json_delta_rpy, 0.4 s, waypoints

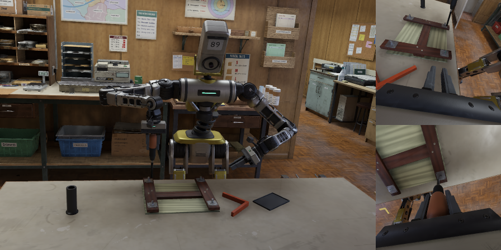R 332 -290 956, 0 0 -100, 0 -100 0, 34. L 366 91 876, -3 -82 -57, -100 3 0, 15. Base. Camera 1874 -374 1515, -95 15 -28, 14 99 6

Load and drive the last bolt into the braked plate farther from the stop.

{"right": {"position": {"x": -1.5, "y": 0.2, "z": 3.1}, "rotation": {"roll": 0.3, "pitch": 0.4, "yaw": 0.0}, "grip": 0.22}, "left": {"position": {"x": 0.3, "y": -1.1, "z": -0.4}, "rotation": {"roll": 0.6, "pitch": -0.2, "yaw": 0.0}}}
